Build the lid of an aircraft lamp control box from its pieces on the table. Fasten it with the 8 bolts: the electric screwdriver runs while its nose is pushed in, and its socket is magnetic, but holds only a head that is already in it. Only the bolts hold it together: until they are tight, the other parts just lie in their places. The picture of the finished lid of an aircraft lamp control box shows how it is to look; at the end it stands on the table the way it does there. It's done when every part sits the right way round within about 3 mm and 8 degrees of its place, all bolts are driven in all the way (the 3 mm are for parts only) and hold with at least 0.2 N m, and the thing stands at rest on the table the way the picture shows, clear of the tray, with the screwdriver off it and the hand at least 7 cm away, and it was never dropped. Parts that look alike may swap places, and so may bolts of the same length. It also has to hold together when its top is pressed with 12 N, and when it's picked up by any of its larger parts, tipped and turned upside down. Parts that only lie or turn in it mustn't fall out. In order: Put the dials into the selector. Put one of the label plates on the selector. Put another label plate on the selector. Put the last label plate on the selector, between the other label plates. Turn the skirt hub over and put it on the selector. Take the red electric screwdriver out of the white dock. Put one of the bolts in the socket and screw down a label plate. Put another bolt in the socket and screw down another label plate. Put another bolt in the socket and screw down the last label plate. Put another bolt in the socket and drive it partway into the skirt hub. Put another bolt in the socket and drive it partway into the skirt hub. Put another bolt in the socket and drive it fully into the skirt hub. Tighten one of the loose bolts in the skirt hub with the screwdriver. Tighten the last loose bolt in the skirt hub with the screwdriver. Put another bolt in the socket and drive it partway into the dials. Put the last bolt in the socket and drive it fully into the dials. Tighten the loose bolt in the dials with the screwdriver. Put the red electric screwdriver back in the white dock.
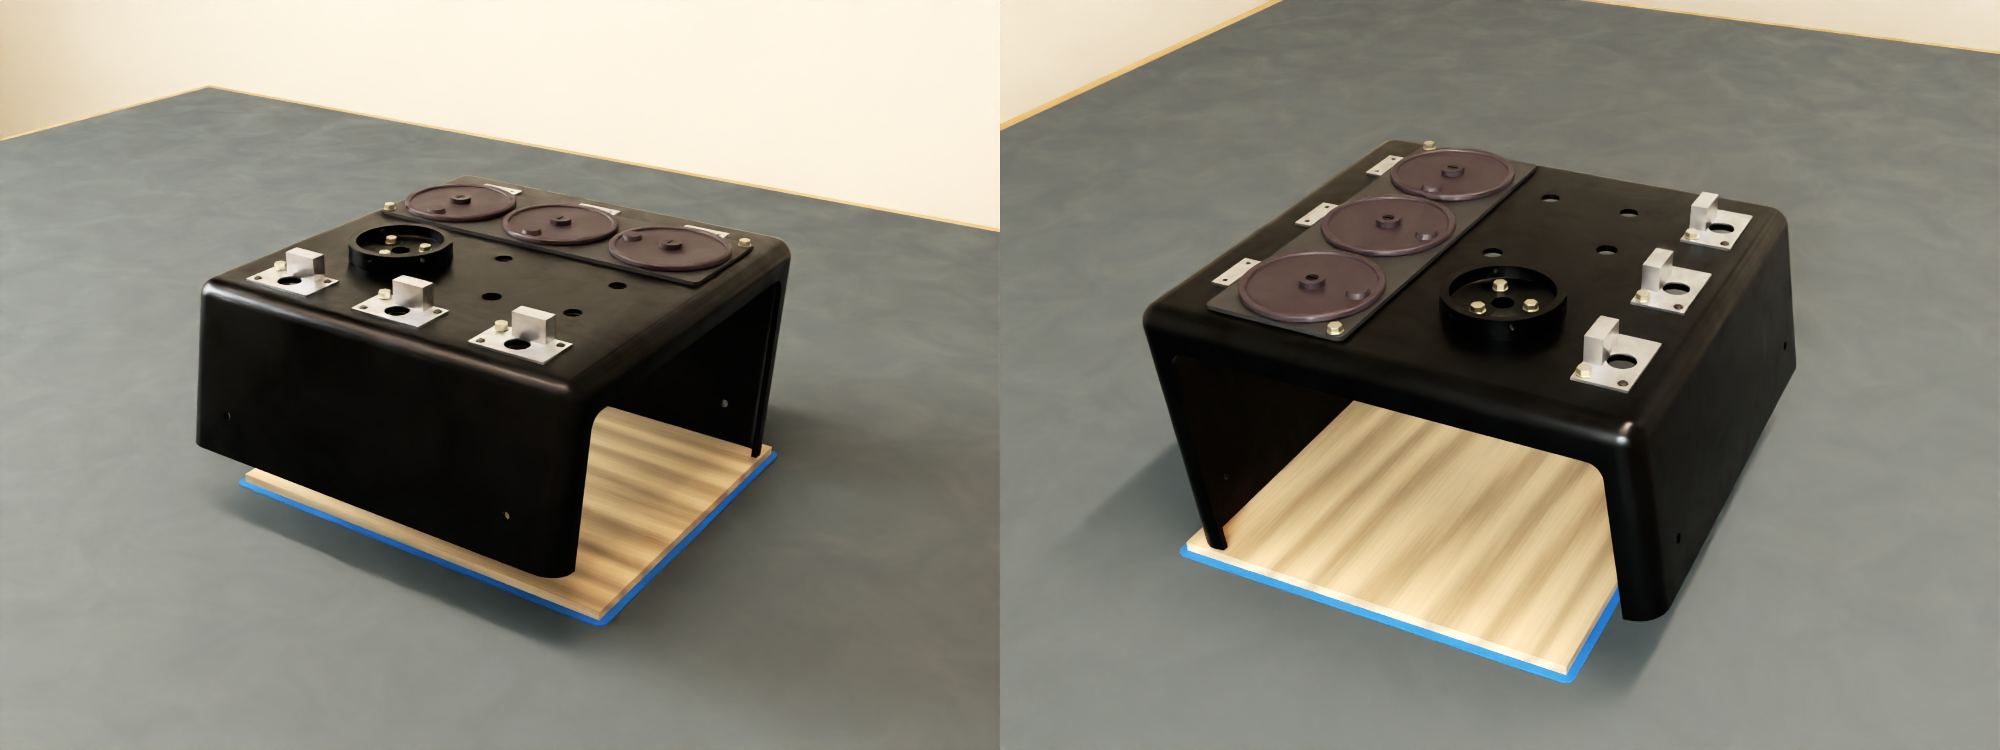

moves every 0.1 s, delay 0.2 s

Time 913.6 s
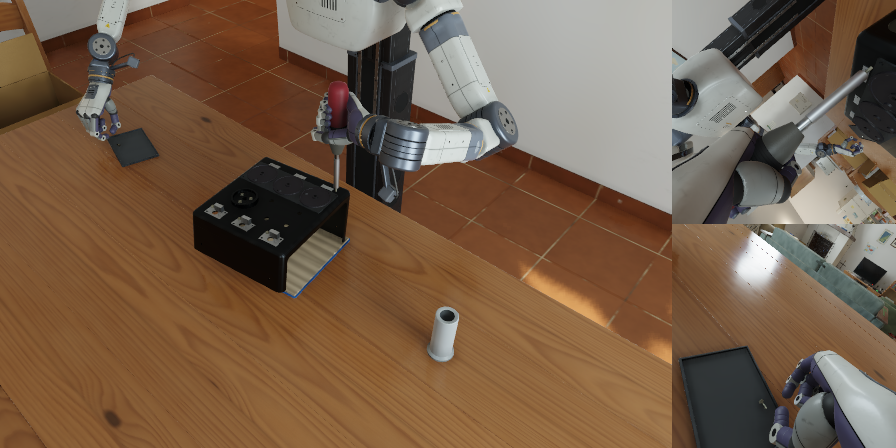C541 R351706570515598490464496407003t518534607i518560608m507544574r490541566l479539559e375602652 L484639480403507522477484404000t537435602i520465573m506467572r491472568l479472566e575657502

hold
Lm500488485
L500499500499500499500
hold
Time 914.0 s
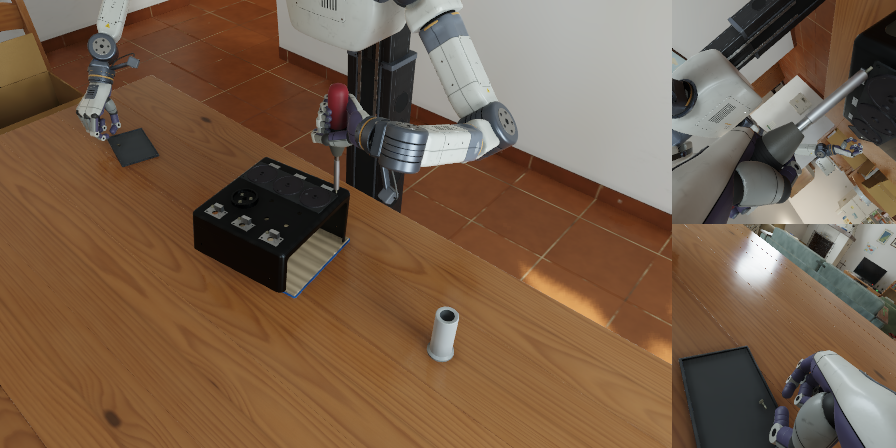C541 R351706570515598490464496407003t518534607i518560608m507544574r490541566l479539559e375602652 L484640480403508522477484404000t537435602i520465573m506467572r491472568l479472566e575657502

hold
Lr498483487
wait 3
Ll499487479
Lr497483488
hold
Lt496491495m499488485
hold
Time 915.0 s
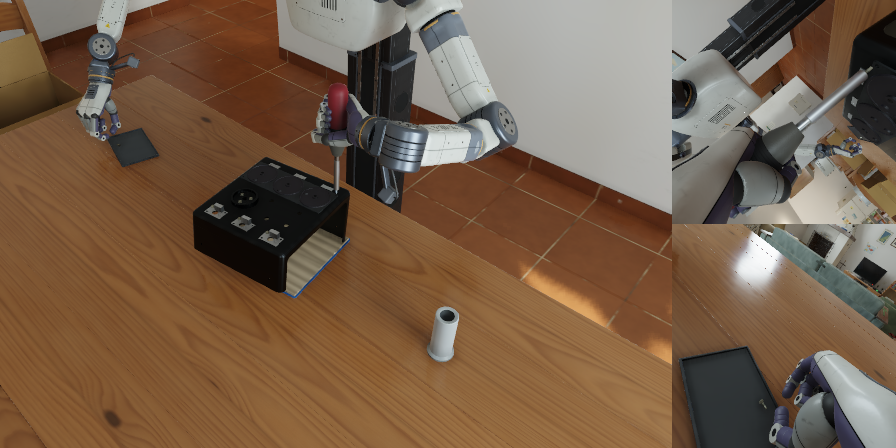C541 R351706570515598490464496407003t518534607i518560608m507544574r490541566l479539559e375602652 L484640480403508522477483404000t537435602i520465573m506467572r491472569l479472566e575657502

hold
Lr498484487
Lm500488485
Lt497491494
hold
hold
hold
Ll499488479
hold
Lm501488485
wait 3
L499500500t498491494
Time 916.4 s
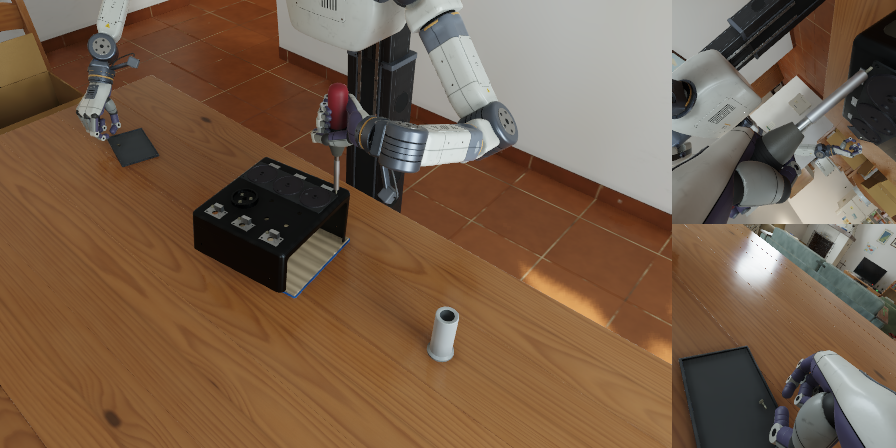C541 R351706570515598490464496407003t518534607i518560608m507544574r490541566l479539559e375602652 L484640480403508522477483404000t536435602i520465573m506467572r491472568l479472566e575657502

L498500500
L498500500
L499500500m500488485
Lr499484487l498488479
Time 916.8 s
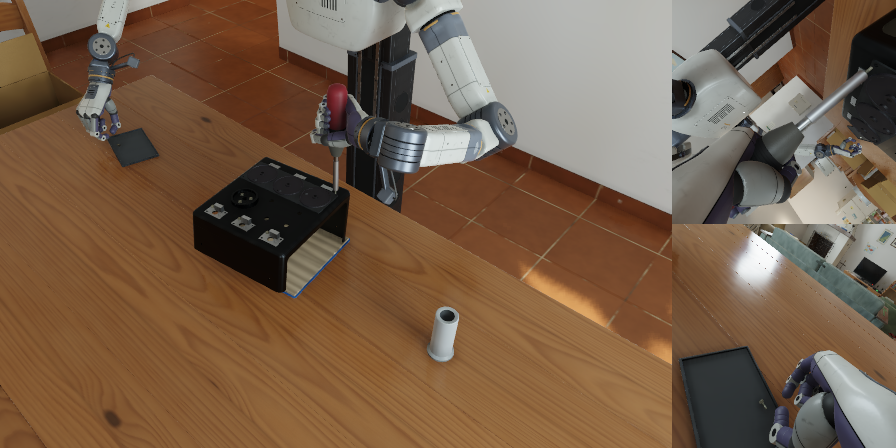C541 R351706570515598490464496407003t518534607i518560608m507544574r490541566l479539559e375602652 L483640480403508522477483404000t537435602i520465573m506467572r491472568l479472566e575657501

L500500500
L500501500t497492495
L500502500
L500502500l499488479
L500502501
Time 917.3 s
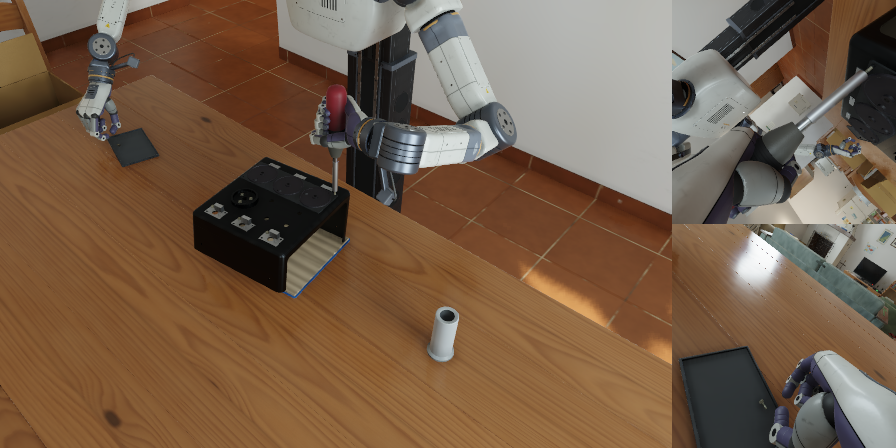C541 R351706570515598490464496407003t518534607i518560608m507544574r490541566l479539559e375602652 L483641480403508522477483404000t537435602i520465573m506467572r492472568l479472566e574657501

L500499500r498484487
L500499500
hold
hold
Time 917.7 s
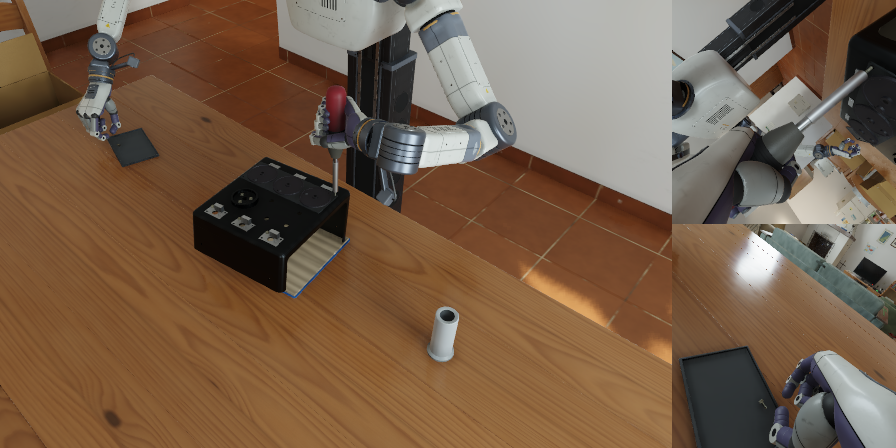C541 R351706570515598490464496407003t518534607i518560608m507544574r490541566l479539559e375602652 L483641480403509522477483404000t537435602i520465573m506467572r492472568l479472566e574657501

hold
Lr497483488
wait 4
L501500500
L501500499m499488485r498484487
L501501499
